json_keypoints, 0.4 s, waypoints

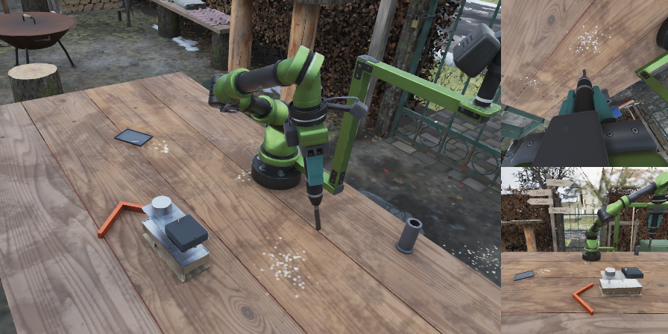R 249 353 317, -20 13 -97, -55 -83 0, 33. Camera 760 763 756, -53 -63 -56, -79 60 7
{"arm": {"points": [273.5, 338.0, 433.6, 264.0, 375.4, 317.0, 235.0, 331.4, 317.2]}}

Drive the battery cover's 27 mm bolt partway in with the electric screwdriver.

{"arm": {"points": [357.2, 253.8, 451.9, 357.2, 272.5, 333.0, 339.5, 261.4, 333.0]}}
